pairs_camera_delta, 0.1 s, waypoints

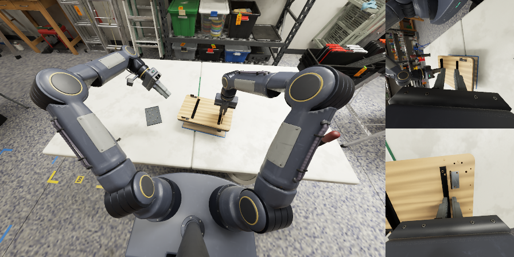R 172 -92 743, 1 52 86, 96 23 -15, 10. L -125 -165 628, 70 63 33, -54 17 82, 20. Base. Camera 694, 0 -52 -85

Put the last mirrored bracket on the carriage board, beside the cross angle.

R: position x=+0 y=-5 z=-9 rotation rx=+0.2 ry=+0.1 rz=-0.3 grip=+21 | L: position x=+0 y=+0 z=+0 rotation rx=+0.1 ry=-0.1 rz=-0.2 | base forward=+0 left=+0 turn_left=+0.0
